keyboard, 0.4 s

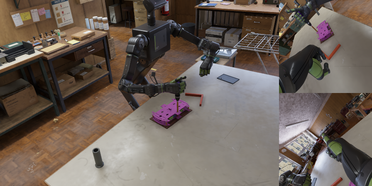R 214 737 1324, 82 -3 58, 57 -8 -82, 0, tips 66 95 80, 22 42 74, 5 40 73, -12 38 72, -28 41 73. L 398 866 1600, 0 100 0, 64 0 76, 4, tips 18 -33 106, 18 -61 107, 7 -43 74, -10 -40 66, -21 -39 60. Base. Camera 1759, -5 52 85, 100 9 0

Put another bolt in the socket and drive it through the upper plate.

R> d1 f1
